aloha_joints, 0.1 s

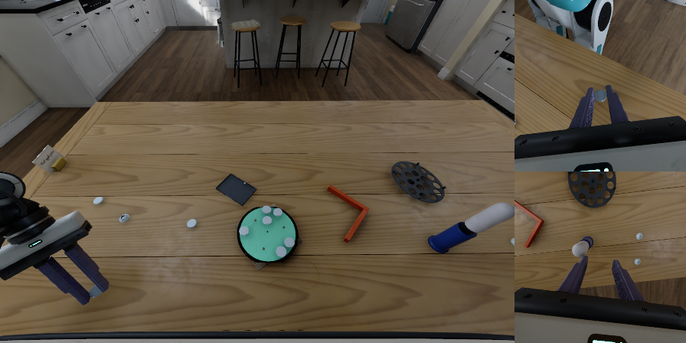R joints 118 101 -98 107 -91 107 20, 313 -543 228, 5 -2 -100, -24 -97 1, 53. L joints 44 87 -69 111 -70 85 -123, 223 354 53, -44 -36 -82, -63 78 -1, 26. Torso joints 339. Base. Head 0 50. Camera 147 0 543, 64 0 -77, 0 -100 0
[0.762, 1.519, -1.197, 1.936, -1.222, 1.478, -2.147, 0.20, 2.054, 1.758, -1.706, 1.863, -1.587, 1.870, 0.350, 0.41, 0.339, 0.000, 0.000, 0.000, -0.001, 0.873]

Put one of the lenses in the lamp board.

[0.803, 1.414, -1.160, 1.986, -1.246, 1.528, -2.005, 0.19, 2.055, 1.880, -1.736, 1.856, -1.682, 1.800, 0.272, 0.39, 0.342, 0.000, 0.000, 0.000, -0.001, 0.873]
